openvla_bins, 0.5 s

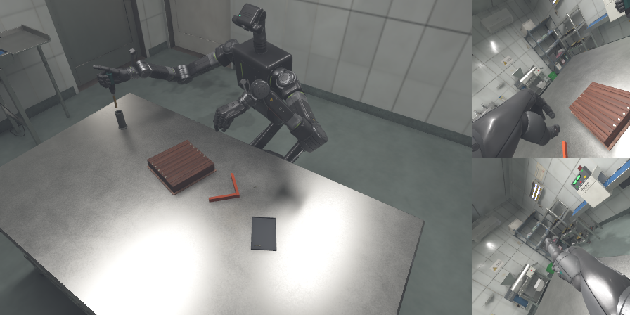R -622 -350 1478, -24 65 -72, -97 -17 18, 0, tips 65 95 80, 22 50 75, 5 48 75, -12 46 74, -29 49 75. L -62 -115 1279, -29 78 56, 87 -3 50, 5, tips 15 -32 124, 16 -61 125, 6 -43 75, -10 -40 66, -21 -39 59. Base. Camera 1059, 1 -73 -68

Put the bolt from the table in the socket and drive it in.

128 128 128 128 128 128 0 128 128 128 128 127 127 128 128 128 128 128 128 128 128 128 128 128 128 128 128 128 43 128 136 130 128 118 130 128 128 128 128 128 128 128 128 128 128 128 128
